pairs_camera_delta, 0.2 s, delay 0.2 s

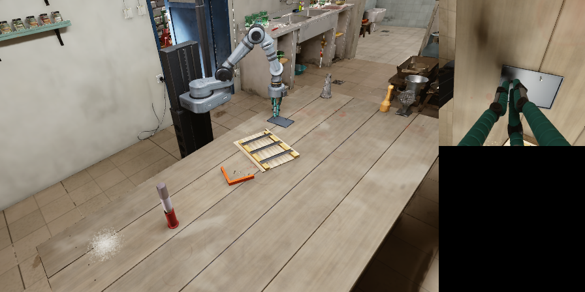R 367 -209 1705, 11 81 58, 98 -18 6, 11. Base. Camera 1657, -10 -81 -58

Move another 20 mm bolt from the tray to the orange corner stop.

position x=+2 y=+14 z=+12 rotation rx=+0.0 ry=-0.3 rz=-0.3
